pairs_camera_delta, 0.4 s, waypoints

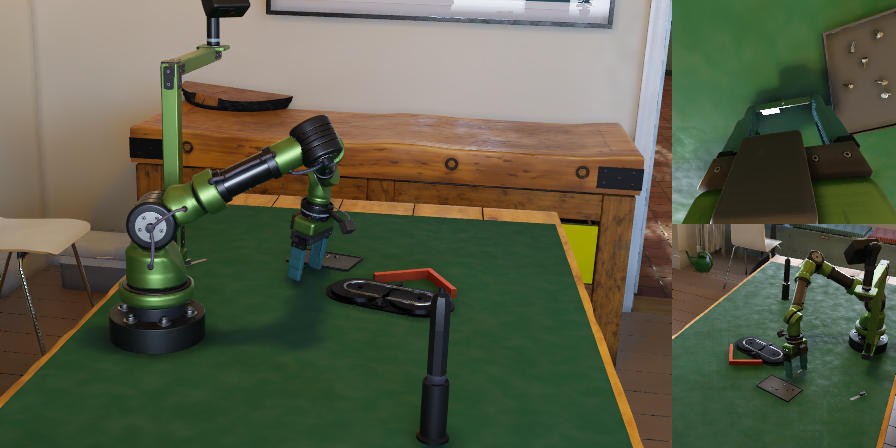R -66 94 2024, -19 91 37, 48 -24 84, 76. Camera 1449, 3 -96 -29

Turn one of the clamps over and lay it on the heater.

position x=-2 y=-20 z=-5 rotation rx=+2.6 ry=-3.6 rz=-17.4 grip=-2
